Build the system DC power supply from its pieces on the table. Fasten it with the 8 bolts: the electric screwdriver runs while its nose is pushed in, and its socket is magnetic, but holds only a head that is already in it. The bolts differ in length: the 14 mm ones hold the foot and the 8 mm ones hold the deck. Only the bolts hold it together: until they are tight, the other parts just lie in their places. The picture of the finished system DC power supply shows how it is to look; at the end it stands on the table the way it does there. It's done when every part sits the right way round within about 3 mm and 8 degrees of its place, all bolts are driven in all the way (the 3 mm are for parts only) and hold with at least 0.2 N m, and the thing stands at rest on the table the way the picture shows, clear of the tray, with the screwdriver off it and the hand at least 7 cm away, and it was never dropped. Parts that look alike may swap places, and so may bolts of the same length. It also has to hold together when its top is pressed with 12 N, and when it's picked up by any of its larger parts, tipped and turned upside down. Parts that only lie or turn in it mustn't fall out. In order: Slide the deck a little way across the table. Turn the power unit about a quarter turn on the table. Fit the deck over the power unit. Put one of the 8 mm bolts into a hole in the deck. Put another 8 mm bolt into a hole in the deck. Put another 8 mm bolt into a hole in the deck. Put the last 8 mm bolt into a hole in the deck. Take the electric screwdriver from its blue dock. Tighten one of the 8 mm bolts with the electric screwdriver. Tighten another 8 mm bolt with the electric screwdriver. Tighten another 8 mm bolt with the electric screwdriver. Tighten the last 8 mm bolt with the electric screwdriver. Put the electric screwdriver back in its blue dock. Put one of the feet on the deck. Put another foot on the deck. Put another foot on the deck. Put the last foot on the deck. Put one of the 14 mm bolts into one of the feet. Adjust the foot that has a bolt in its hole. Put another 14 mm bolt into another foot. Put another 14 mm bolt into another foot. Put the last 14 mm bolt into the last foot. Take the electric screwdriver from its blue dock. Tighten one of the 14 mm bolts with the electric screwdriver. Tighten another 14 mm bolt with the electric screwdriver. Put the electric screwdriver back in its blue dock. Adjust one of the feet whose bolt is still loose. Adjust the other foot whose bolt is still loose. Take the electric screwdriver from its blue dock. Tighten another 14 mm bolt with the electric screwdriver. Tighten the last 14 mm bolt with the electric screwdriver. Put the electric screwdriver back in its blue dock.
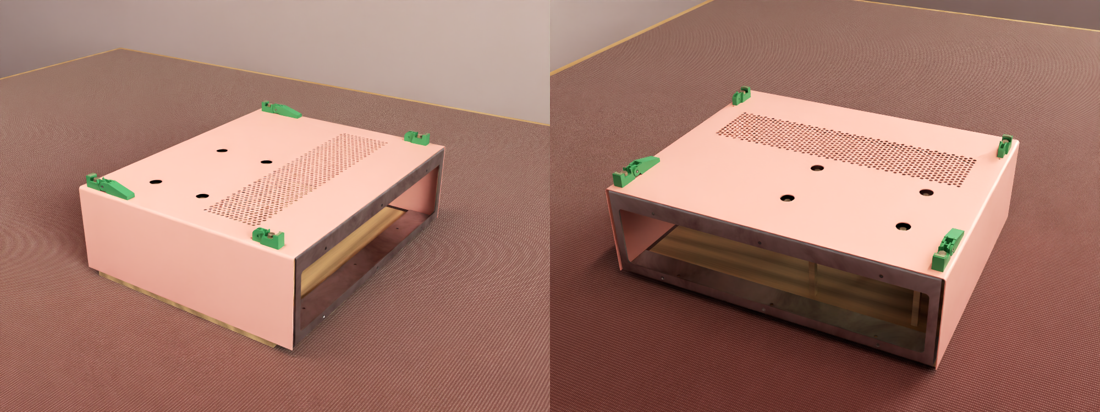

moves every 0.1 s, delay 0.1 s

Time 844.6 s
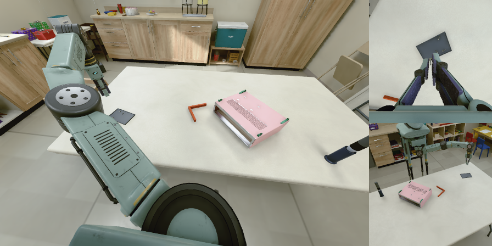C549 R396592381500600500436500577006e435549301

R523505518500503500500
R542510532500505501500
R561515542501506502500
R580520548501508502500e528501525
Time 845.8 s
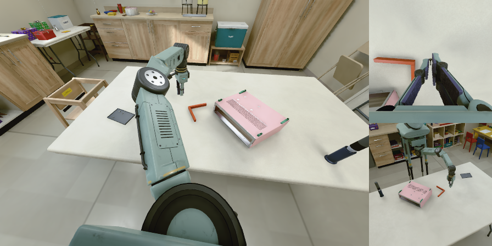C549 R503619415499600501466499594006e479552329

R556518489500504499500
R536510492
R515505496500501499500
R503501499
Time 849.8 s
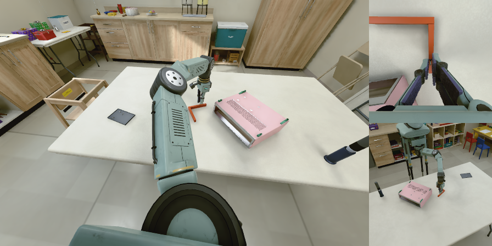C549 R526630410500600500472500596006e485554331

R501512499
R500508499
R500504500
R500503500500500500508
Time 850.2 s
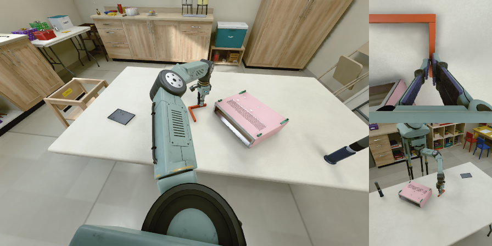C549 R526633410500600500473500596006e484555331

hold
hold
hold
hold
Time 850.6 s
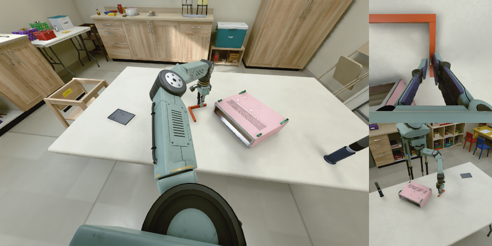C549 R526633410500600501473499596014e484555331

hold
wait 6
R499501500499502500500
R499496500499505500500
R499492500500510500500
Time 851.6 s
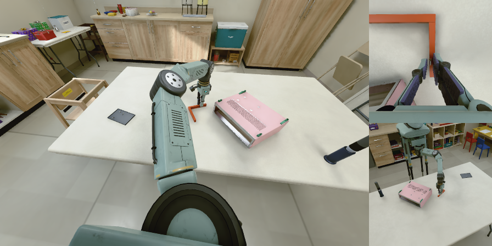C549 R526633410500600500475500597014e484555331

R499492500500518500500
R499496499500524500500
R498499500500527500500
R498499500500529500500
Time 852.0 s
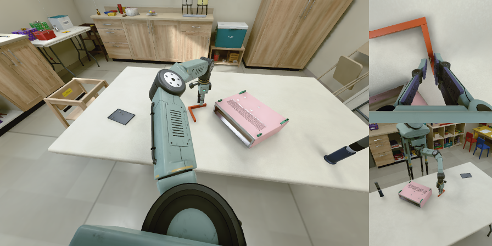C549 R525631410500600500504500600014e483555331

R498499499500531500500
R498499499500531500500
R498499500500531500500
R499500500500531500500
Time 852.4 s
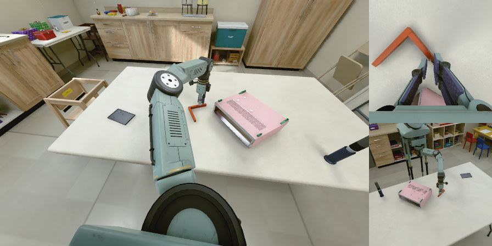C549 R524630409500600500548500587014e481556331

R499500500500532500500
R499500499500532500500
R500500499500531500500
R500500500500531500500
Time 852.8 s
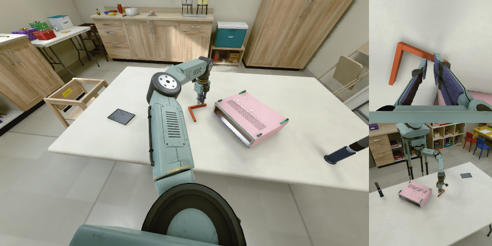C549 R524630409500600500584500554014e480557331

R500500500500531500500
R500500500500532500500
R500500500500531500500
R500500501500531500500
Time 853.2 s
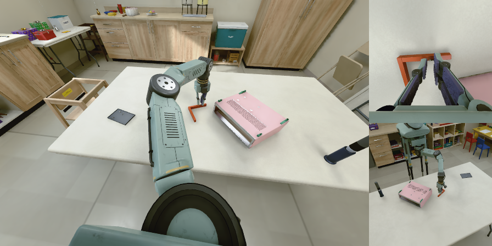C549 R524630409500600500600500509014e480559331

R500500500500531500500
R500500500500531500500
R500500500500532500500
R500500500500531500500
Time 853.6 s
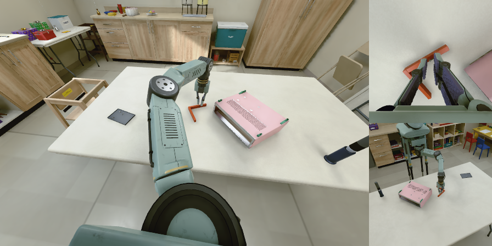C549 R524630409500600500593500462014e479560331

R500500500500531500500
R499500500501531498500
R499501500503530495500
R498501500506528491500e476502493
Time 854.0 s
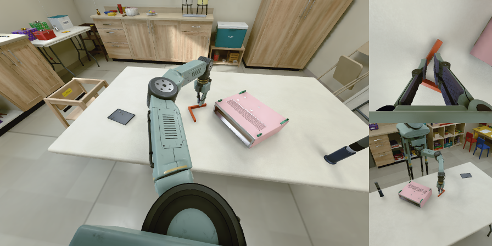C549 R523630409502600501565499424014e476562330

R498501500508524485500
R497501500510519479500
R498500499511512474500
R497501498510507471500
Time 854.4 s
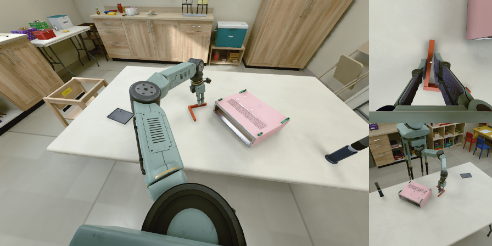C549 R523629409528595510536499407014e458566324

R496501499510505470500
R496502499510503470500
R495503498510502469500
R494503498510501469500
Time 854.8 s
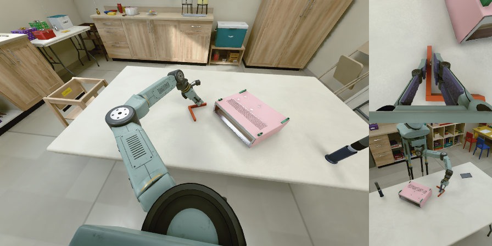C549 R521630408567571520529500404014e442588312

R494504498509500469500
R494504498507500472500
R496504498505500479500
R498503499504500487500
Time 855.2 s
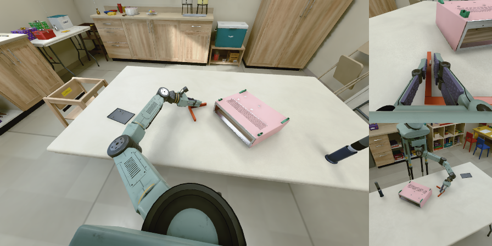C549 R518631408590534526528500404014e442613303

R499502499502500494500
R500501499500500498500
hold
hold
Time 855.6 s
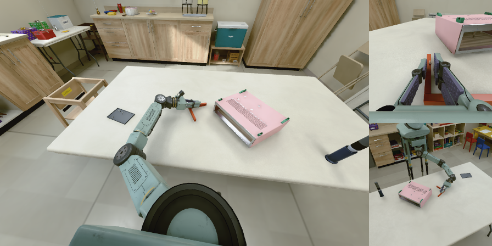C549 R518631407593526527528500404014e443616302

hold
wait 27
R501500501500500500503
R503501502
R506502503500500500497
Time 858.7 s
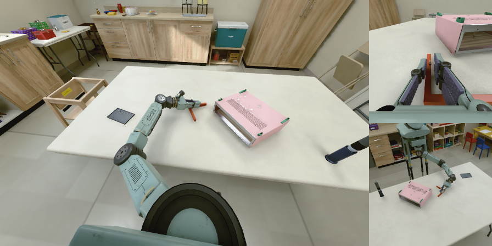C549 R519632408593526527528500404017e444616302

R506502502
R504502501500500500493
R502502501
R500502501
